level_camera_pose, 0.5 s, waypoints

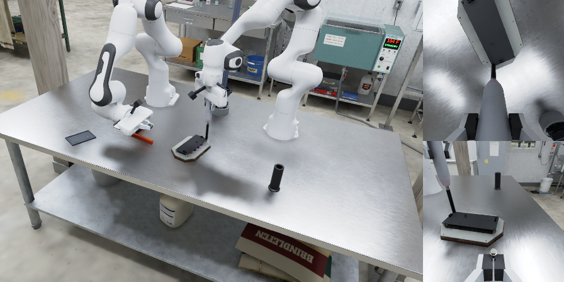R -216 734 1228, 93 14 -35, -36 0 -93, 2. L 44 636 1280, 0 100 -1, -56 1 83, 32. Camera 842, 5 54 84, 100 -8 0
R446684557593514465464500407002 L511659570500600499444501583032

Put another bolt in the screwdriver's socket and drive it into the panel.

R446684557593514465464500407000 L507659575507599488445514582000
